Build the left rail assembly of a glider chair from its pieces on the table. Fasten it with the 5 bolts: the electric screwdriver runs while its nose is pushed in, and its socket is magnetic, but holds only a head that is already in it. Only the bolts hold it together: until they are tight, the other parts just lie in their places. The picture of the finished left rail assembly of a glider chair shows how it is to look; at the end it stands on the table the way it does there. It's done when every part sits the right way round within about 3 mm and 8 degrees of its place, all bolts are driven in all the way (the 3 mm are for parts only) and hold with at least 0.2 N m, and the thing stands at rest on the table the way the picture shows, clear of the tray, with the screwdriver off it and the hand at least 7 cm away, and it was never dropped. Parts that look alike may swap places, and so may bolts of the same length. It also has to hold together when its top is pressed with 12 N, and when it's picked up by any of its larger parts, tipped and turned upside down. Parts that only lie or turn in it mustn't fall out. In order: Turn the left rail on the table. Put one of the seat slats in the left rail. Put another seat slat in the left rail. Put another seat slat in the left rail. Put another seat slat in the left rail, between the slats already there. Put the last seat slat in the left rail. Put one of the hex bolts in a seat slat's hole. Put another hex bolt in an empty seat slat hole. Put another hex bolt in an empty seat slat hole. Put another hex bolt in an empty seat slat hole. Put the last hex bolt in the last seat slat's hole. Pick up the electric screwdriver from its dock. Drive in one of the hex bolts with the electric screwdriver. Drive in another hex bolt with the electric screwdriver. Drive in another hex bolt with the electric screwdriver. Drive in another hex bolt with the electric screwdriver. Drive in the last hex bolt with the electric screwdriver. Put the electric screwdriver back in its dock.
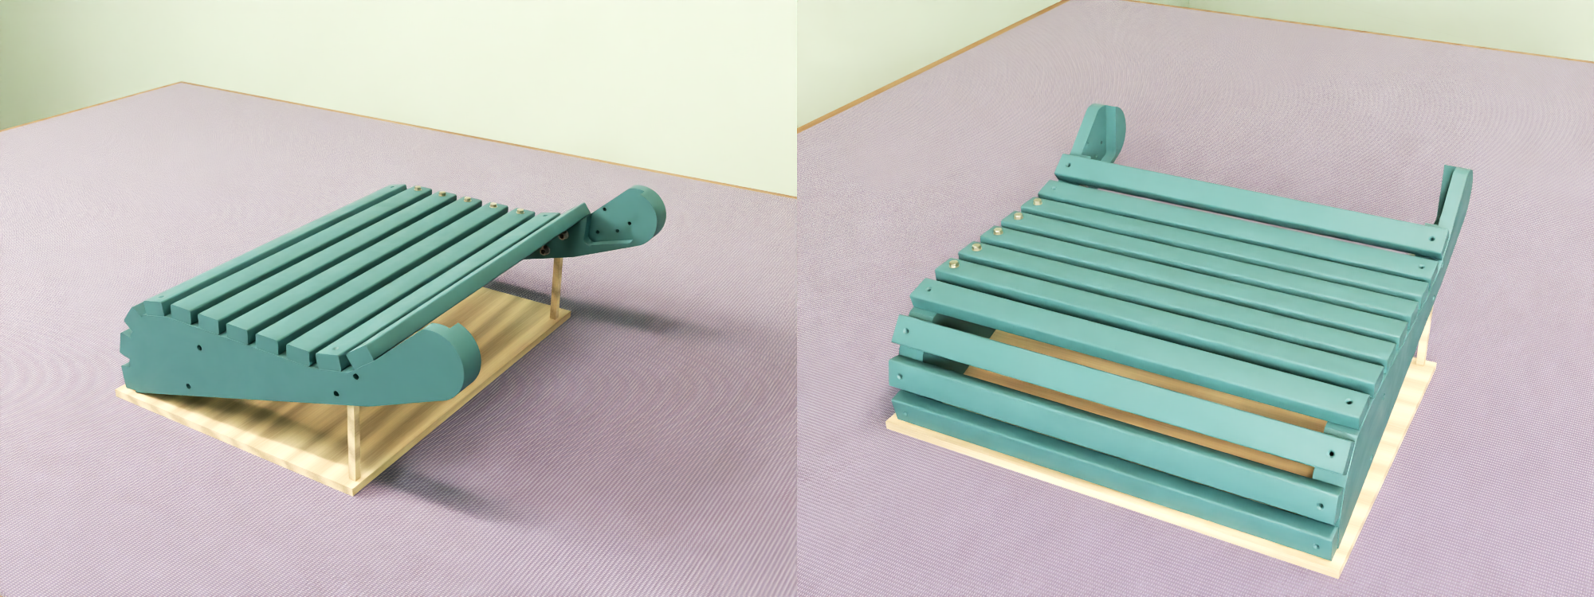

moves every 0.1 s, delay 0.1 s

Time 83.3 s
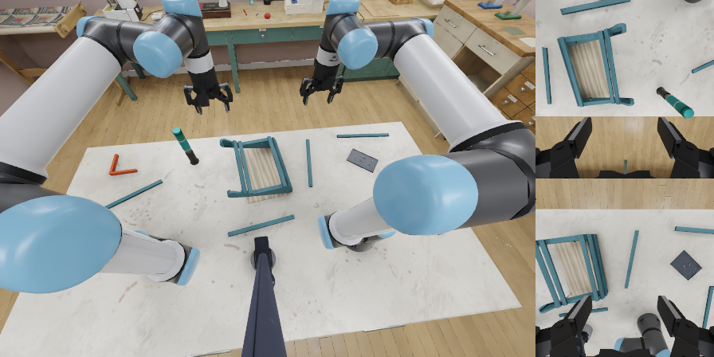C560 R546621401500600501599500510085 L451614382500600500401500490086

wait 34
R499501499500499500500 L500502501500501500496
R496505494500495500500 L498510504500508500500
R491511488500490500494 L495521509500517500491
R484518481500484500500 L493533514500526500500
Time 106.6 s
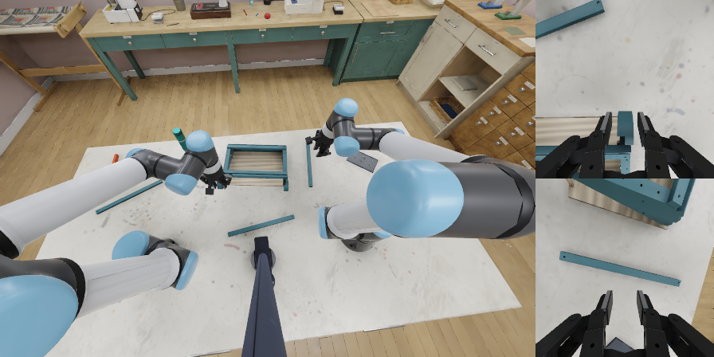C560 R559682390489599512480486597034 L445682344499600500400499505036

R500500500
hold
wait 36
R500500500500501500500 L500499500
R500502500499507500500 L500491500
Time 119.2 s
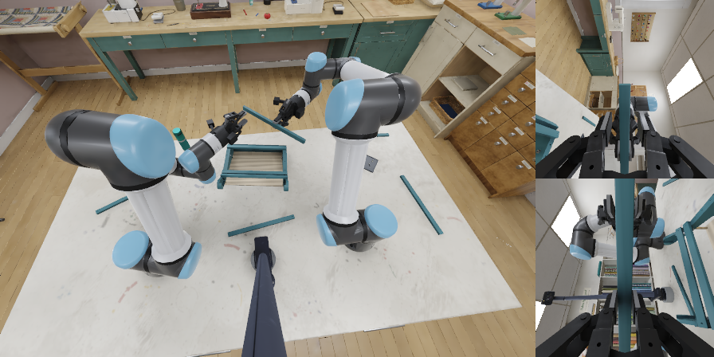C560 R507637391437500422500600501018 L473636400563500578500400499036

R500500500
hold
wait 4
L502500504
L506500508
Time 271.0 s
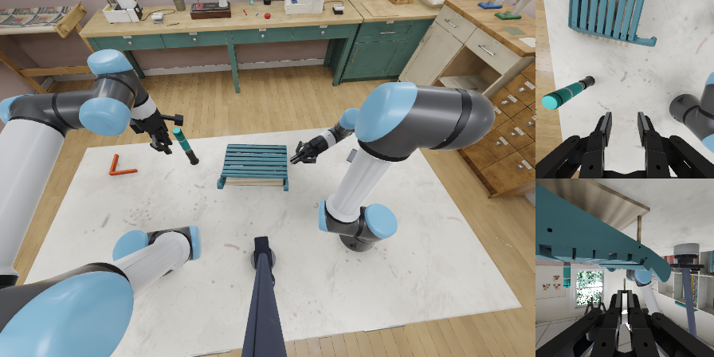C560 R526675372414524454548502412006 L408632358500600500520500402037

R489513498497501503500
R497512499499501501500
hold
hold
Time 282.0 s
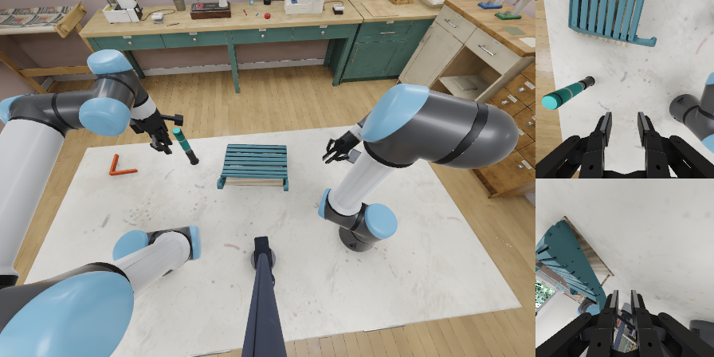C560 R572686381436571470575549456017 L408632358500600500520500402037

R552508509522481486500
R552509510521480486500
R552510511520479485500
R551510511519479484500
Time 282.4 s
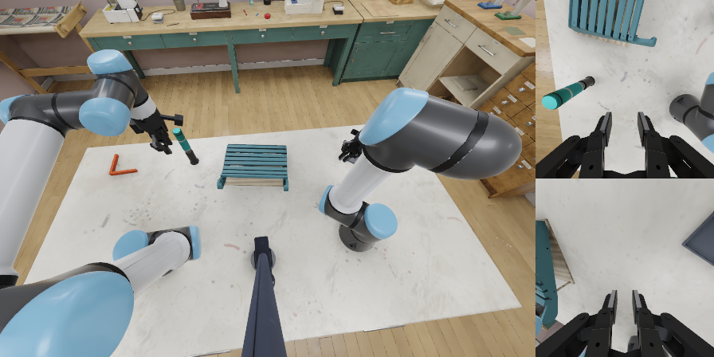C560 R595690386458589482591542495021 L408632358500600500520500402037

R551509510517479483500
R550509509515478483500
R544509509513480484500
R535513508510484486500
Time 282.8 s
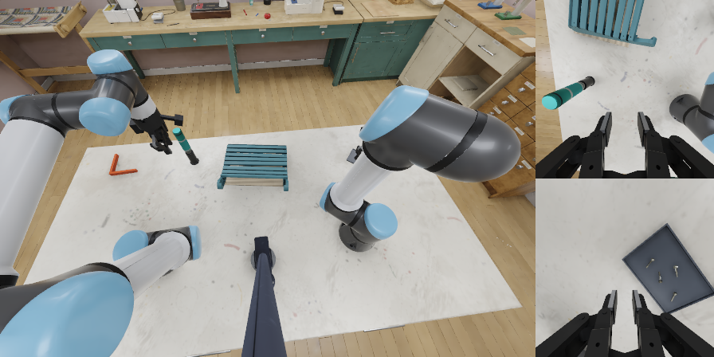C560 R617693390483598496593518532021 L408632358500600500520500402037

R524517505506489489500
R513517503503494494500
R504514502
R500508501
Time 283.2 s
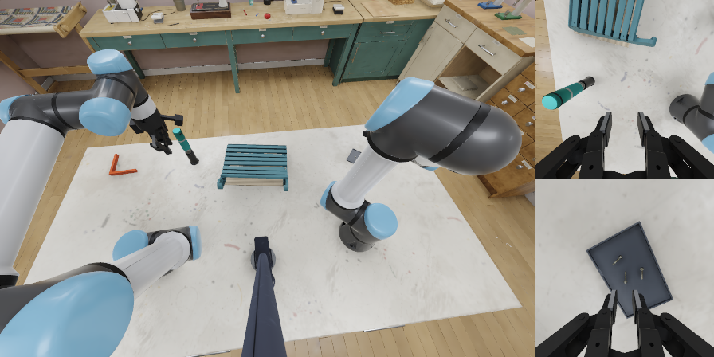C560 R628700392497600504587501549021 L408632358500600500520500402037

hold
hold
hold
hold
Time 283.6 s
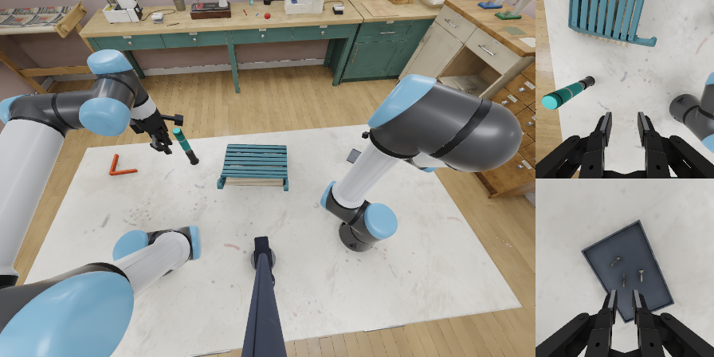C560 R628702392498600504587500549021 L408632358500600500520500402037

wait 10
R500501500500500500490
R500505500500501500500
R499508499
R499509499501501500500
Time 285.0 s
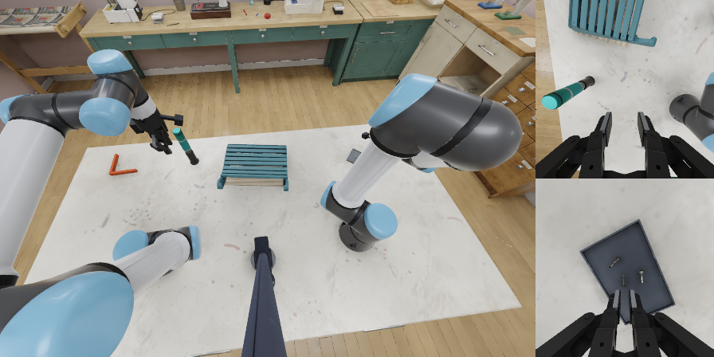C560 R628703392498600504587500549011 L408632358500600500520500402037

R500508499501501499500
R500507500
R500506500
R500504500
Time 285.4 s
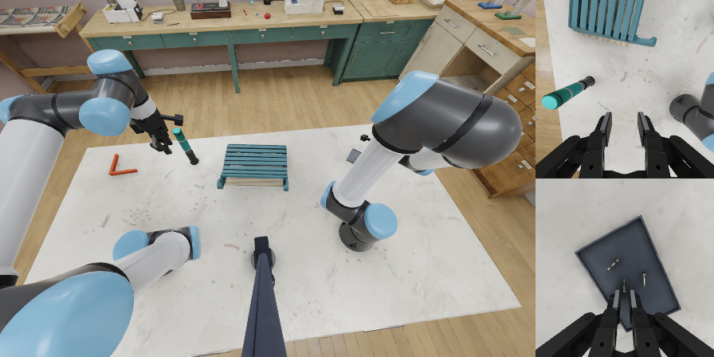C560 R628706392498600505588499548011 L408632358500600500520500402037

R500503500
hold
R499501500500500500489
hold
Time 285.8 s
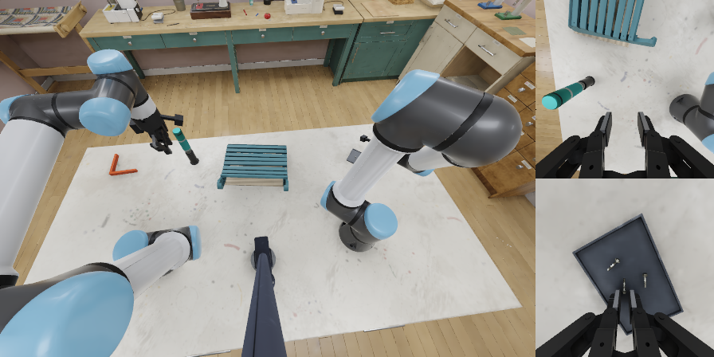C560 R628707392498600505588499548011 L408632358500600500520500402037

R500501500
hold
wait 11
R500497499
R500487499
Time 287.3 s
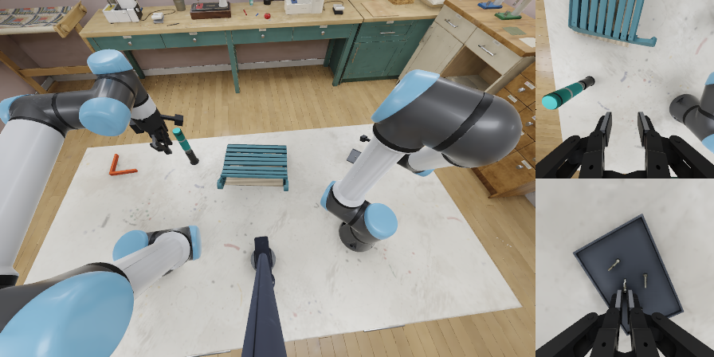C560 R628707392498600505588499548006 L408632358500600500520500402037

R495477498499503502500
R480473496495509507500
R465474495491515512500
R453480495488519515500
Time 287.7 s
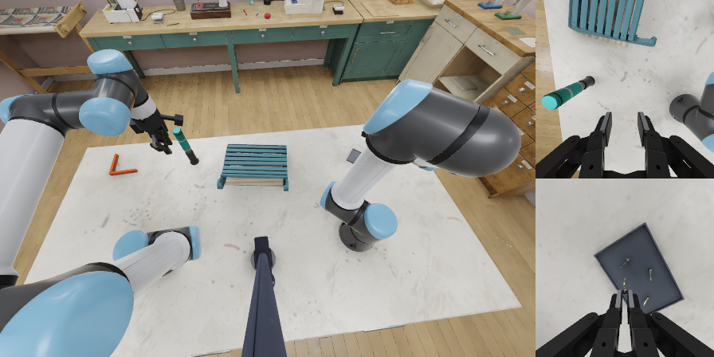C560 R622698391492600502592506539006 L408632358500600500520500402037

R447486496486520517500
R446489495484521517500
R447489494482521516500
R446489493481520516500
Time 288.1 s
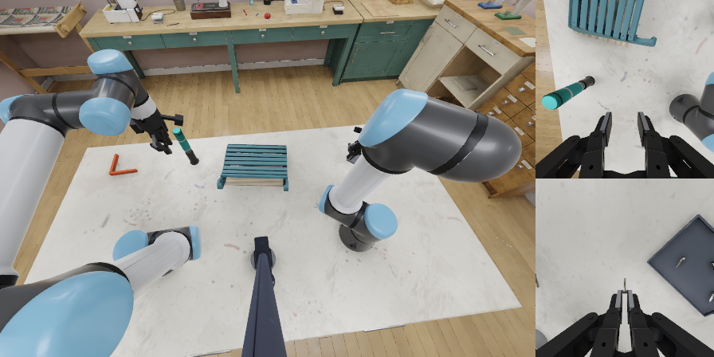C560 R600692389468594487594532505006 L408632358500600500520500402037

R447489493480519515500
R446488493478519514500
R446487492477518513500
R447487492476517512500
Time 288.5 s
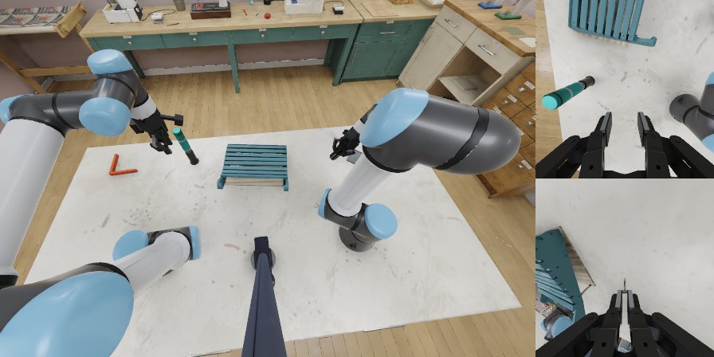C560 R576686386445579473583546467006 L408632358500600500520500402037

R448487492475516512500
R448487493474515512500
R448487493473514511500
R448487492472512510500
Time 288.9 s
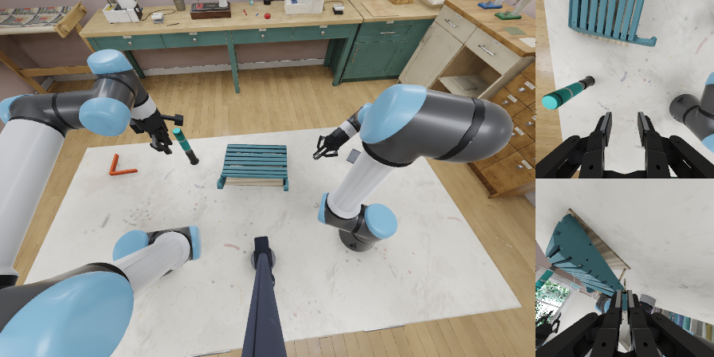C560 R553681382427557462564538434006 L408632358500600500520500402037

R449488493472511509500
R450488494472509508500
R455491495475507508500
R464499495479505507500
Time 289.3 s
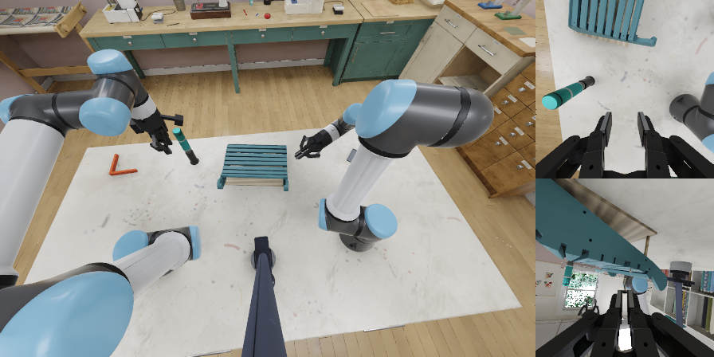C560 R531675379416531455550513415006 L408632358500600500520500402037

R475506496484504505500
R486512498
R495512500
R499507500
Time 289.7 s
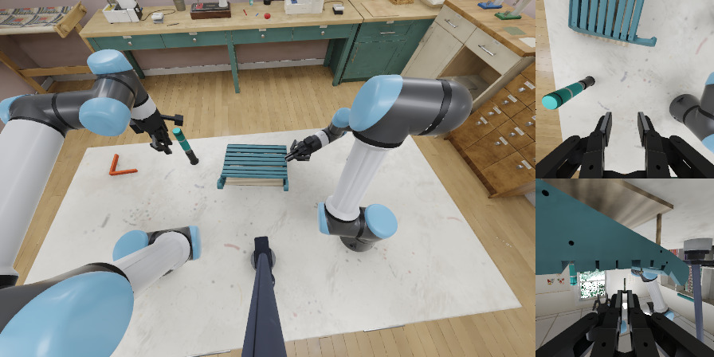C560 R521678378413518454546500411006 L408632358500600500520500402037

hold
hold
hold
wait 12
R501499499500500501500
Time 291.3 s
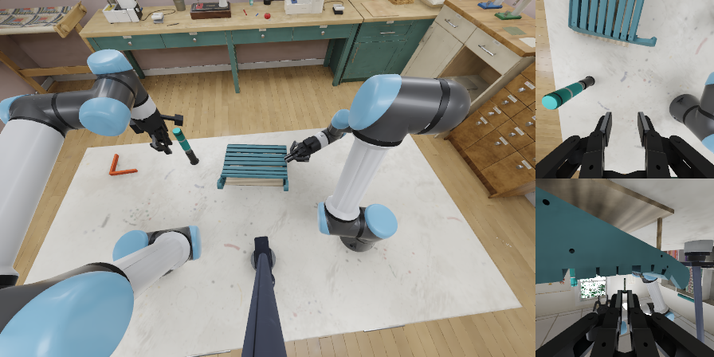C560 R521679378413518455546500411006 L408632358500600500520500402037

R501498498
R500498498501500501500
R500499499
hold
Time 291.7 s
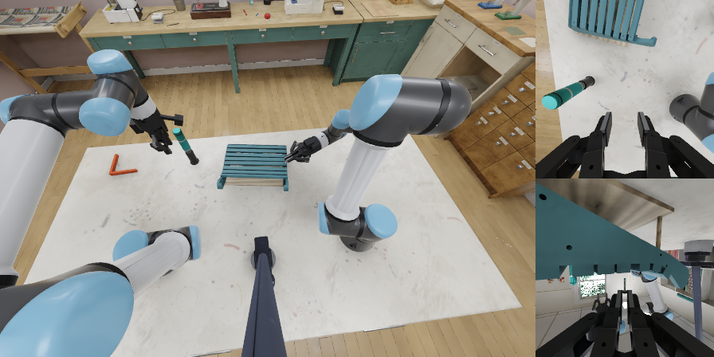C560 R522679377412517455546502411006 L408632358500600500520500402037

R500500499
hold
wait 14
R500499501
R500499502500500501500
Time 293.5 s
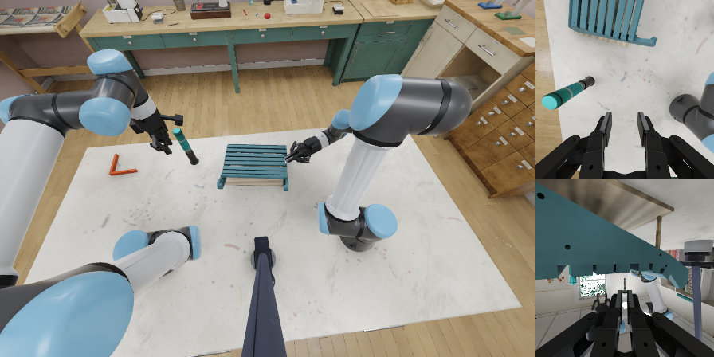C560 R522679377412517455546502411006 L408632358500600500520500402037

R500500503
R500500503499500501500
R500500503
R500500502500500501500
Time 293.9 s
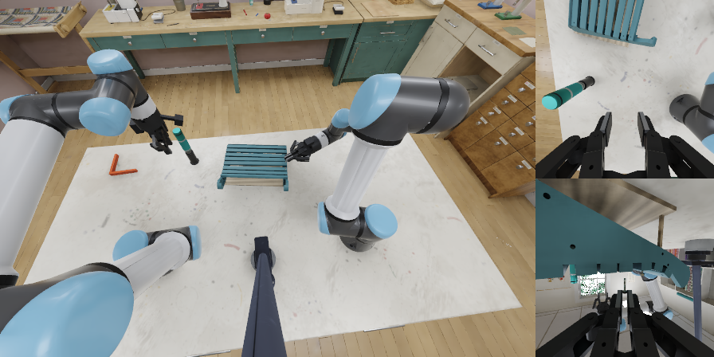C560 R522678378412516455546502411006 L408632358500600500520500402037

hold
hold
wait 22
R500501501
R501503501501500499500
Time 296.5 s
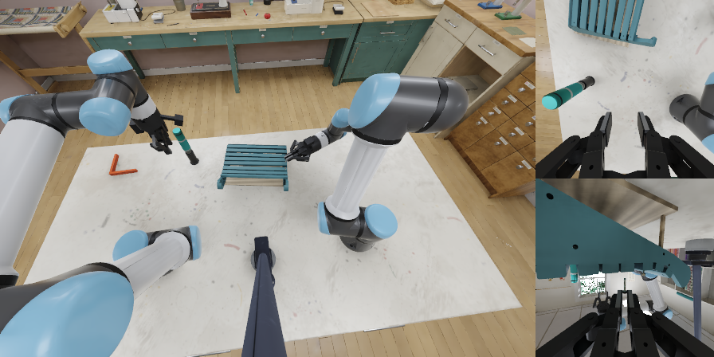C560 R522678379412515455546502411006 L408632358500600500520500402037

R501503501
R501503501
hold
R500501500
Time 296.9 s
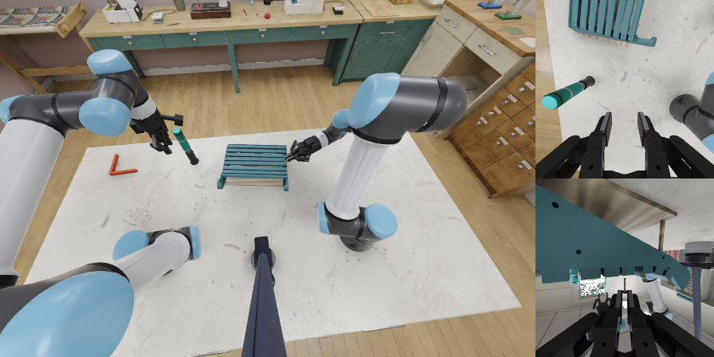C560 R522680379412516455546503411006 L408632358500600500520500402037

R500501500
R500502500
R499502500
hold
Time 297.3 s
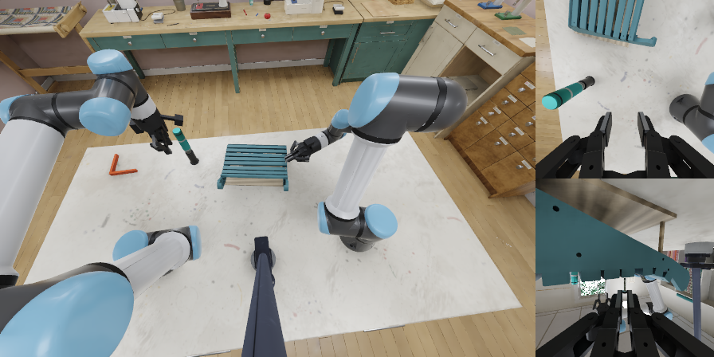C560 R522680379412516455546503411006 L408632358500600500520500402037

hold
R499501500
hold
hold
R500501499
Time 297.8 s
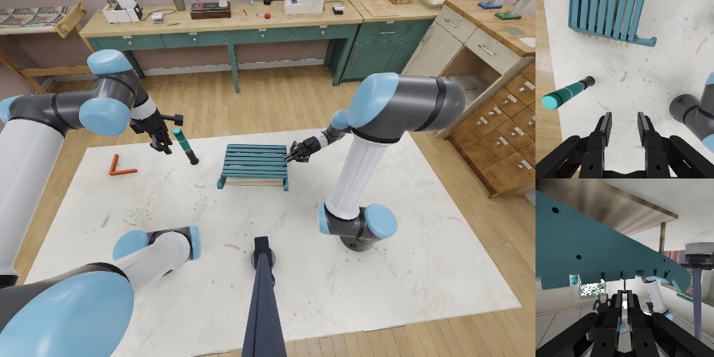C560 R521681379412516455546503411006 L408632358500600500520500402037

hold
R500502500
R501502501
R501502500
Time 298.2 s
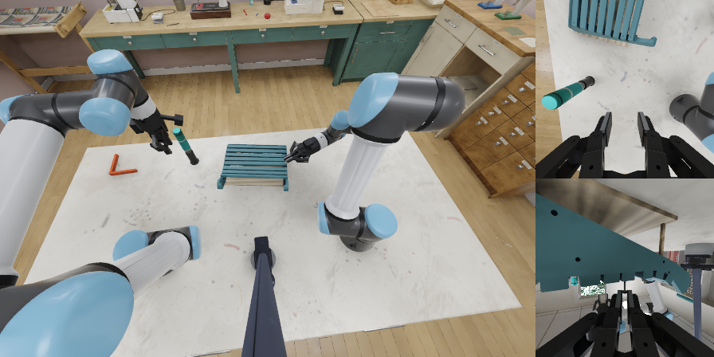C560 R522681379412516455546503411006 L408632358500600500520500402037

R500503499
hold
R500501499
R500500499
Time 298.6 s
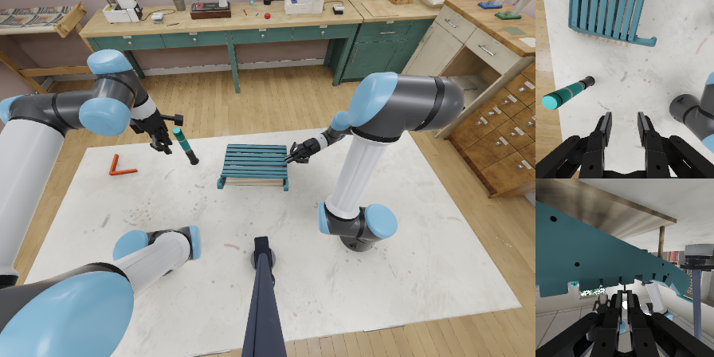C560 R522682379412516455546503411006 L408632358500600500520500402037

R500500498
hold
R500500499
R500500499
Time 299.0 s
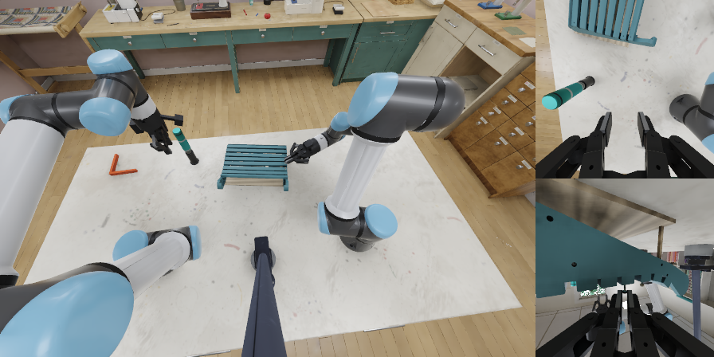C560 R522682378412516455546503411006 L408632358500600500520500402037

R500500498
hold
R500500499
R500500499
R500502499
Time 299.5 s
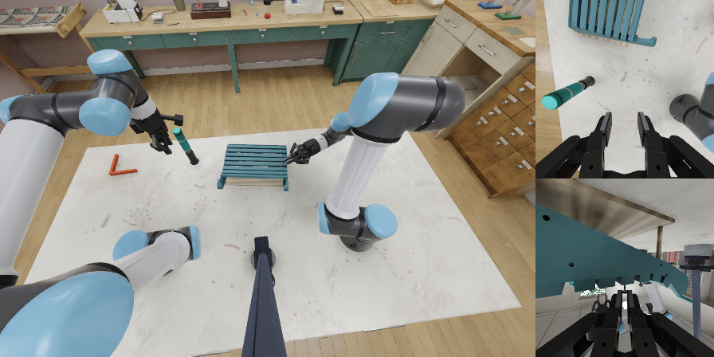C560 R522682378412516455546503411006 L408632358500600500520500402037

R500503499
R500502500
R500502500
hold
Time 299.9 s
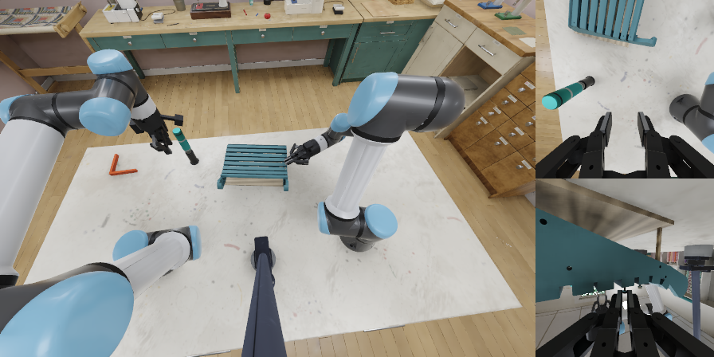C560 R522683377412516455546503411006 L408632358500600500520500402037

hold
hold
hold
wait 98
R500500500500500500514
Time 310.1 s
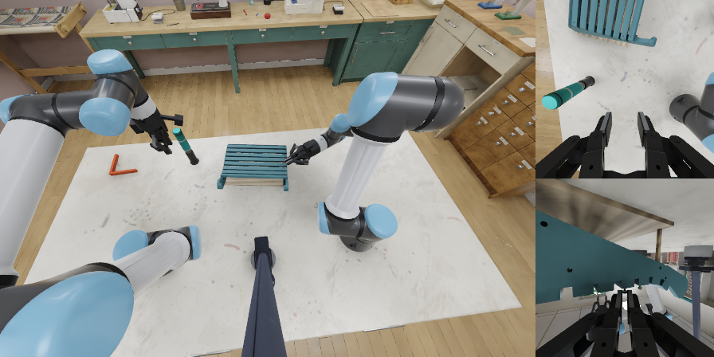C560 R522684377412516455546503411006 L408632358500600500520500402037

R500500500500500500506
hold
hold
R502498501
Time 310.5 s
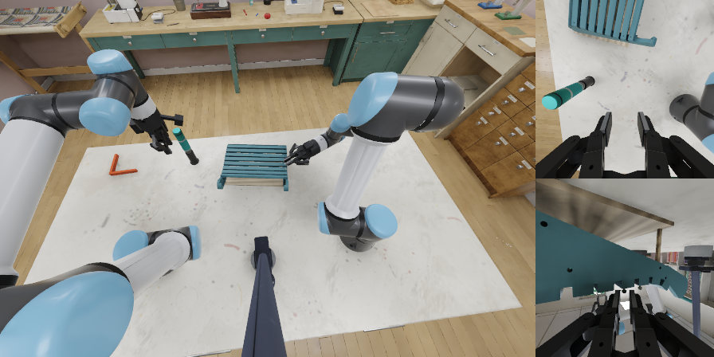C560 R522684377412516455546503411012 L408632358500600500520500402037

R507491503
R515485506499501497500
R527487507495502490500
R538493506491503483505
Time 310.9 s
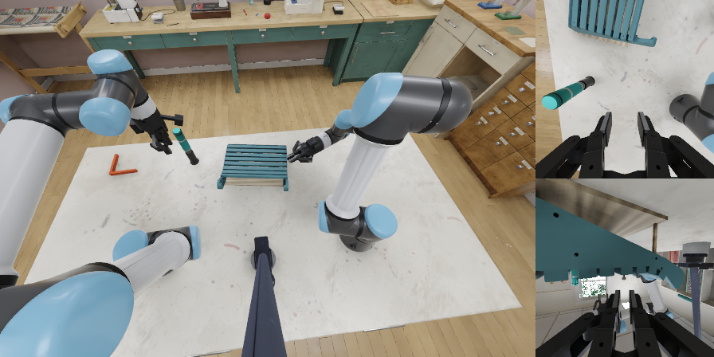C560 R527679379412519456545499411012 L408632358500600500520500402037

R545501506488505478500
R549506506487507474500
R550510506487509472500
R550511507487511471500
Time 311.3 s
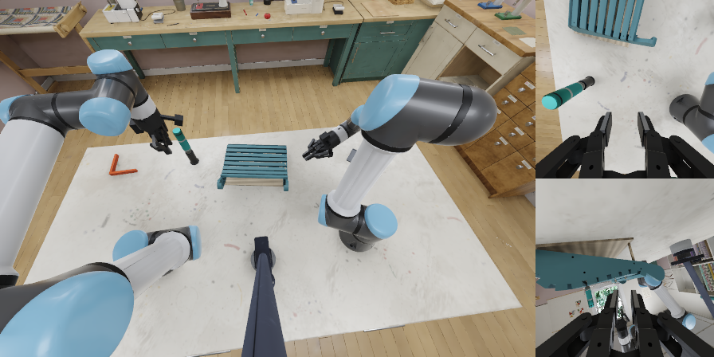C560 R547680382418540459531470410017 L408632358500600500520500402037

R548511507488512472500
R548510506489513473500
R549509506490515473500
R550509506491517472500
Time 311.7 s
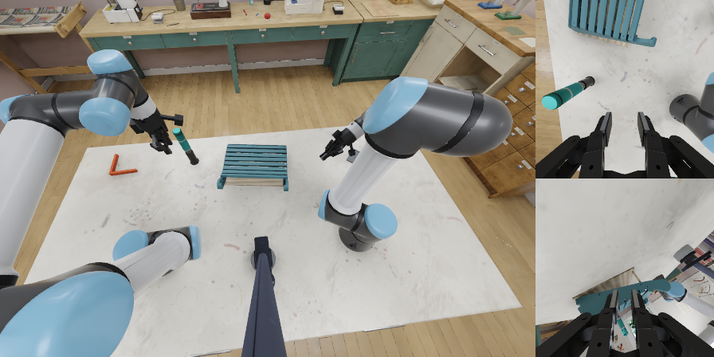C560 R569685384431564464496448415017 L408632358500600500520500402037

R549509506492518473500
R549508505493519474505
R549508505495520475500
R549508506496521476500
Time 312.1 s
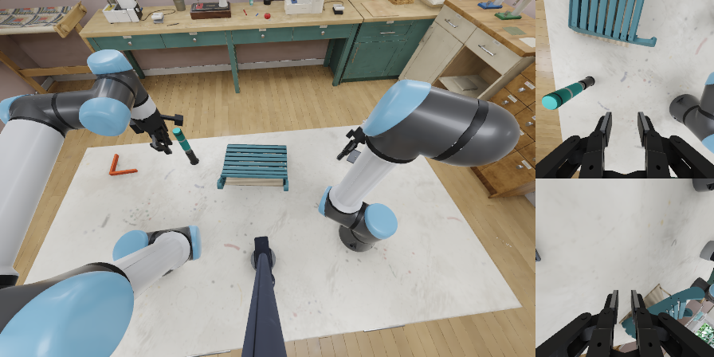C560 R590688387451583473452448429023 L408632358500600500520500402037

R550508507497523476500
R551507508499523476500
R550507508501523477500
R548508507502524478500
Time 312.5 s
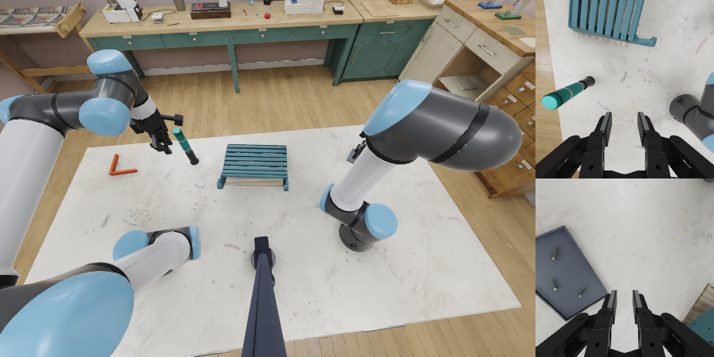C560 R613691390473595483417468455022 L408632358500600500520500402037

R546508506504524480500
R542509505505521482500
R532512504504516486500
R521516503503511490500
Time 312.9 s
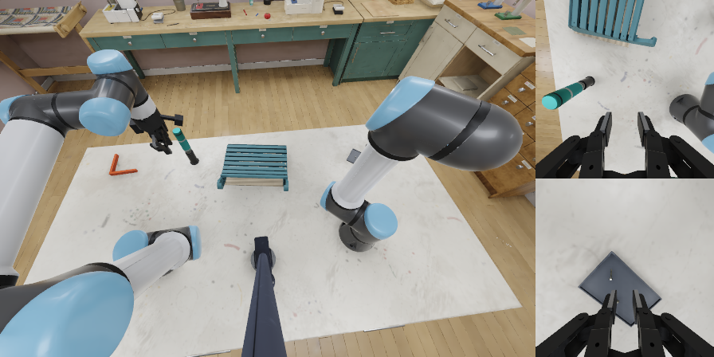C560 R632695392495600493401494485022 L408632358500600500520500402037

R510516501502505495500
R503513500
R500507500500500499500
hold
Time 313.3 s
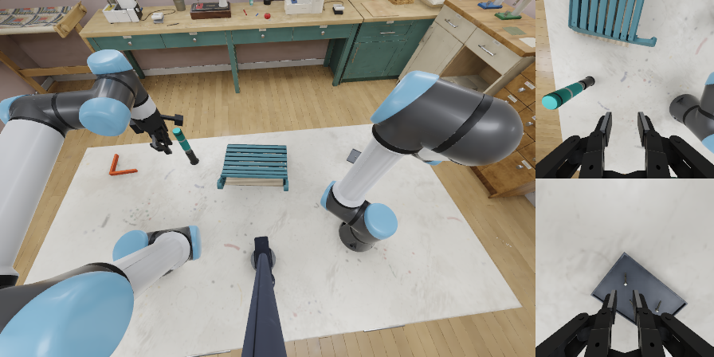C560 R636700392500600495400500492022 L408632358500600500520500402037

hold
hold
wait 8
R500501500500500500489
R500504500
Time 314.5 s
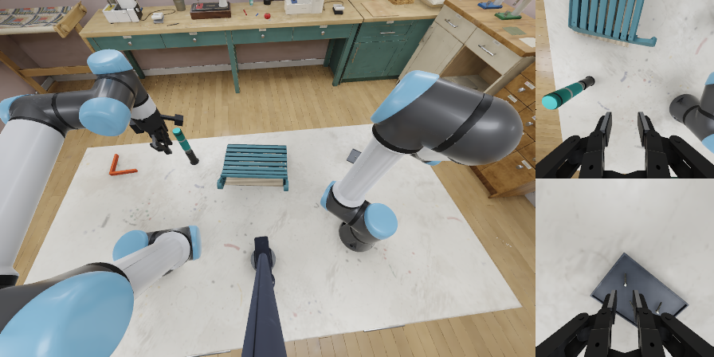C560 R636701392501600495400501492022 L408632358500600500520500402037

R499508501500499500500
R499510501500498500500
R499510501500498500500
R499508500
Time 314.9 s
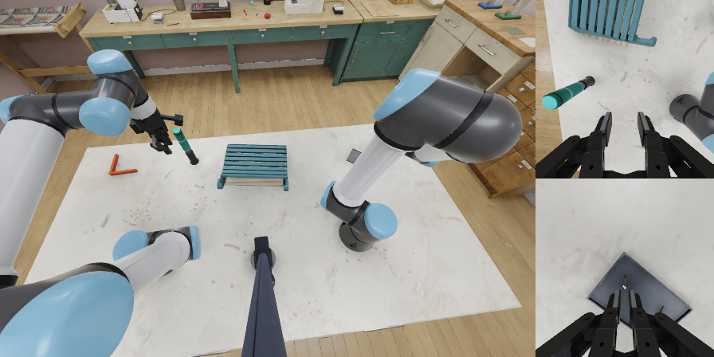C560 R635704393501600495401500490011 L408632358500600500520500402037

R499507500
R500505500
R500504500
hold
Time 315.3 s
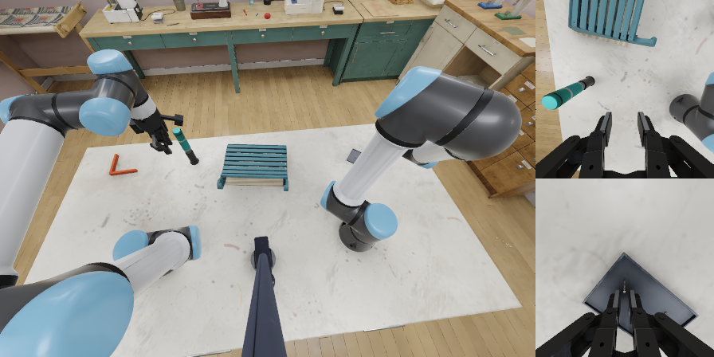C560 R635707393501600495401500490011 L408632358500600500520500402037

R500500500500500500489
R500500500
hold
hold
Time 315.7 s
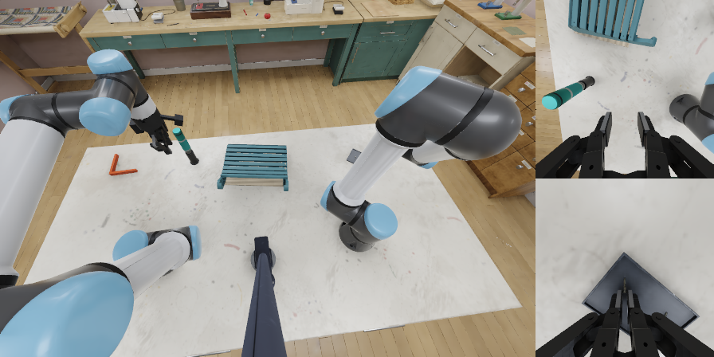C560 R635707393501600495401500490006 L408632358500600500520500402037

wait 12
R500495500
R499485500
R492476500499496503500
R478472498497490508500
R465475497496483513500
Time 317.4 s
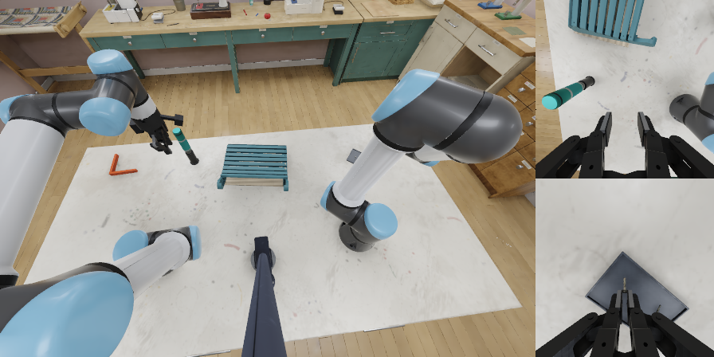C560 R634701393500600495401499487006 L408632358500600500520500402037

R455482497495478517500
R450488497495476520500
R448490497497476521500
R448490496499477522500
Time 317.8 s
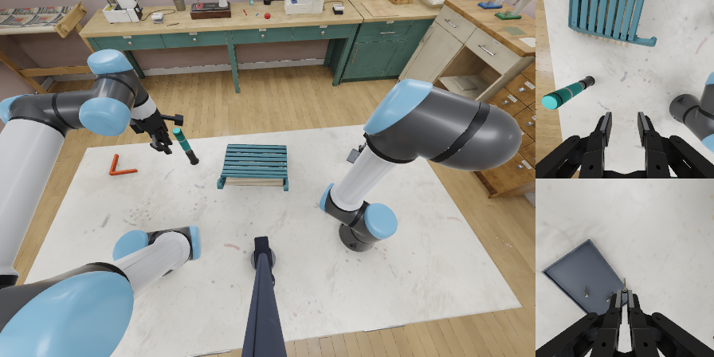C560 R616693392481597486412477459006 L408632358500600500520500402037

R448489495500477523500
R447489495501478524500
R448490495502479525500
R449490495504480526500
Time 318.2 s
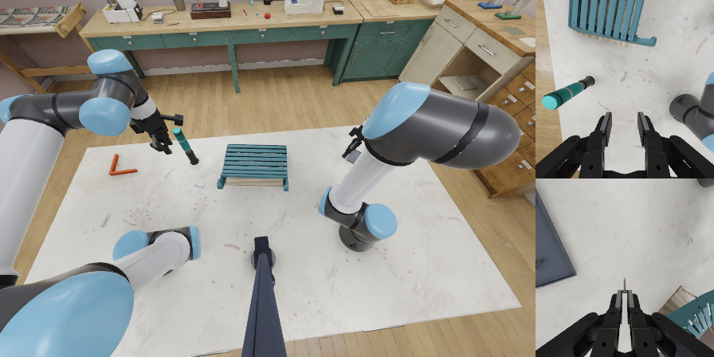C560 R592688390458587475443453433006 L408632358500600500520500402037

R450489495505481526500
R449488495507481526500
R448489495508483527500
R449489496509485527500
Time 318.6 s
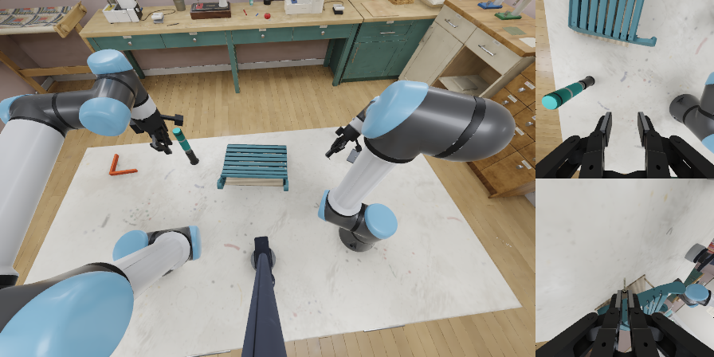C560 R570684388438570465485446417006 L408632358500600500520500402037

R448489497510486528500
R449488498510488528500
R449488497511489528500
R450488497512491528500
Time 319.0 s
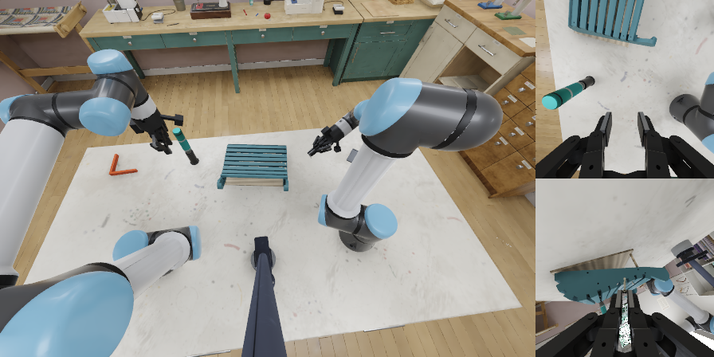C560 R547679386423548459523461411006 L408632358500600500520500402037

R454489497511493527500
R461495497510495523500
R469503498509497519500
R479509499506498513500
